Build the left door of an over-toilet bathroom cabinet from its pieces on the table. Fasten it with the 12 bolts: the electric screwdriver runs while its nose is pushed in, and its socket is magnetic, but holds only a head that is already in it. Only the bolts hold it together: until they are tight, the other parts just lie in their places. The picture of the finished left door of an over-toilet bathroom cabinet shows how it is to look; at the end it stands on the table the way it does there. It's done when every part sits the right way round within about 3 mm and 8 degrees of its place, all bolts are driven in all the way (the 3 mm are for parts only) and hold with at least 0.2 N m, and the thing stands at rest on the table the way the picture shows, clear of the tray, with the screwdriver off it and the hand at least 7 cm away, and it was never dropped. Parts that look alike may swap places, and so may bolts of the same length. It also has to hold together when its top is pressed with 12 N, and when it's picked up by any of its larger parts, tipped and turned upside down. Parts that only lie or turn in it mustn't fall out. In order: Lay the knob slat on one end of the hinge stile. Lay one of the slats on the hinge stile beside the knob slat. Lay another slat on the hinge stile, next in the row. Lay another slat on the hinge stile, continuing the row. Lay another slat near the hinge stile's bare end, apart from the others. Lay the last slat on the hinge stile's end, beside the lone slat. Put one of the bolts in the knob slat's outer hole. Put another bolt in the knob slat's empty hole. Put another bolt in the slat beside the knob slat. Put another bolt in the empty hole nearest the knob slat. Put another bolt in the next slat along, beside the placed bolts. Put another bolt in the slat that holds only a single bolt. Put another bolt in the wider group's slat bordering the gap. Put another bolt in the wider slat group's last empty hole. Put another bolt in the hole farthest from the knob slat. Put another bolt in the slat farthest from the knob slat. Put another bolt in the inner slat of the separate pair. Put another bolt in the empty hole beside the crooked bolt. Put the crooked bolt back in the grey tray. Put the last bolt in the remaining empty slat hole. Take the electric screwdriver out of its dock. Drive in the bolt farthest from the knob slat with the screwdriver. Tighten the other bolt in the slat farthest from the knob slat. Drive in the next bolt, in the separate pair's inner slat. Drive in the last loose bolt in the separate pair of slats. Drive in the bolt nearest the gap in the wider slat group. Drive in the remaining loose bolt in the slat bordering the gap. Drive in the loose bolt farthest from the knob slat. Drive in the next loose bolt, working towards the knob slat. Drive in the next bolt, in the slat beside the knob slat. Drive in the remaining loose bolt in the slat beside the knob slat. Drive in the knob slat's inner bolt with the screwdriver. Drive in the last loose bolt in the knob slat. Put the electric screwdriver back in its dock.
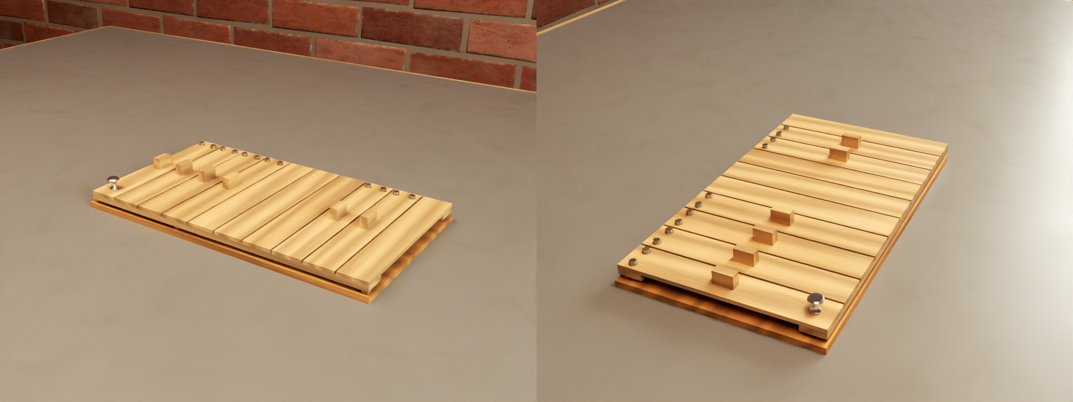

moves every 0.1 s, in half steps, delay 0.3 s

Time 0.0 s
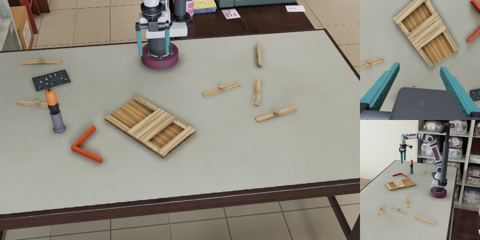C542 R474710563500600501401500488080

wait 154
R501502501
R506504503500498500500
R517510505500494500500
R533520511500488500500
R550530519500482500500
R566538525500476500500
R579544529501470499460
R583548530501468499460
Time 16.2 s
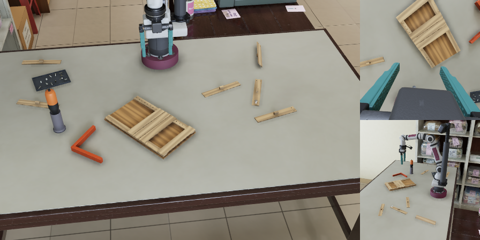C542 R478713564500600501401500483080

R585550532501468499460
R586550530500468497460
R586550530500468497470
R585550532500466497500
R586550533501466499500
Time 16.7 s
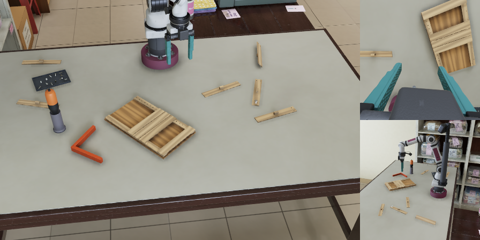C542 R498725571499600501409499458064

R585550532501468499500
R585550532500468497500
R585550532500468497500
R585550532500470497500
R586548530500470497500
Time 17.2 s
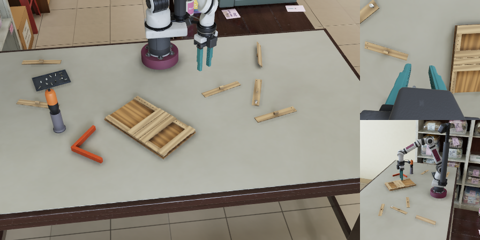C542 R521738580498600501426499433034

R586548530500470497500
R588550529501472496500
R586550530501474496500
R586550530500474497500
R586550530500474497500
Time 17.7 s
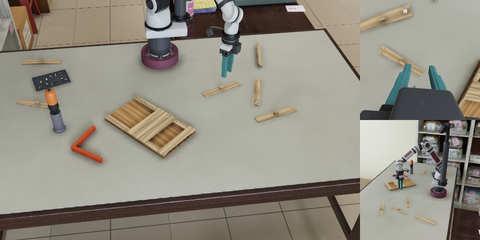C542 R544752588497600501448499415034

R585552529500476497500
R575546525500478497500
R560536520500482497500
R542524514500490497500
R524514509500494497500
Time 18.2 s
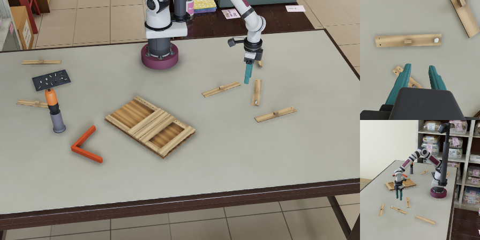C542 R566765596497600501470500405034

R513506504
hold
hold
hold
hold
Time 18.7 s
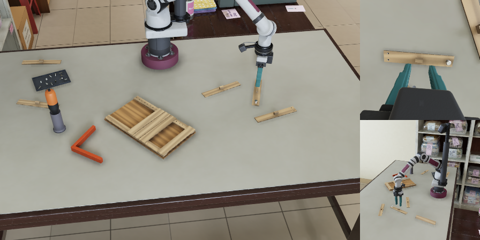C542 R576771600498600500479500402034

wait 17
R500506500
R501514501
R501526501
R501536501
R500540503
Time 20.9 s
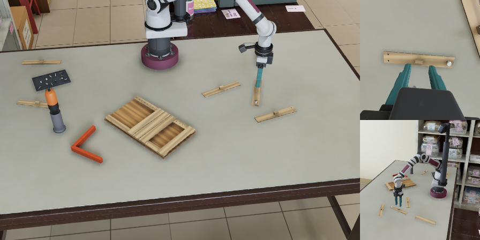C542 R576772600498600501479500402034

R501536501
R500528500
R500516500
hold
hold
